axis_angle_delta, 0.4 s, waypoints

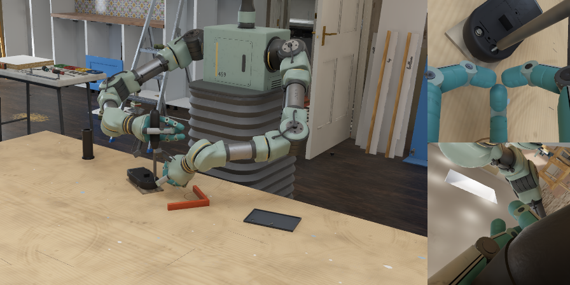R 481 59 210, -19 98 1, -98 -19 -2, 26, tips 0 27 134, 14 13 155, -15 8 155. L 490 19 46, -18 -81 -56, -38 -47 80, 8, tips 0 12 133, 10 -6 132, -10 -6 133. Base. Camera 1760 1157 689, -77 -57 -29, -60 80 3

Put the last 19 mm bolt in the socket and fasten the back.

right position: -0.1 0.1 -0.8; rotation: -0.81 -0.56 0.19 0.4; gripper: 2.9; thumb: 0.4 0.8 -0.7; index: -0.1 -0.4 0.0; middle: 0.0 -0.3 -0.1
left gripper: 0.8; thumb: 0.0 -0.1 0.0; index: 0.0 0.0 0.0; middle: 0.1 0.1 0.0
base: 0.0 0.0 0.0
